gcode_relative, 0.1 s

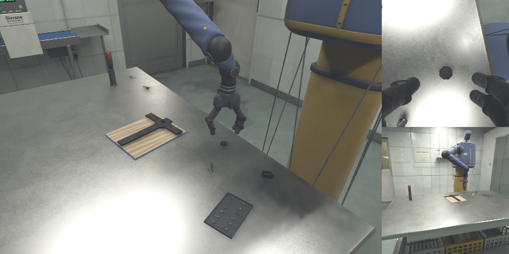R 434 -168 79, 0 1 -100, -93 36 1, 80, tips 0 -52 176, 15 51 178, -15 51 178. Base. Camera 1065 495 669, -48 -69 -54, -82 57 0

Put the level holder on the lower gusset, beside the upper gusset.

G91 G1 X-1.3 Y-0.3 Z-3.0 A-0.2 B-0.4 C-1.5 S61.2
M100 (thumb) 0.0 5.0 -7.0
M100 (index) 0.0 -6.0 -9.0
M100 (middle) 0.0 -6.0 -9.0
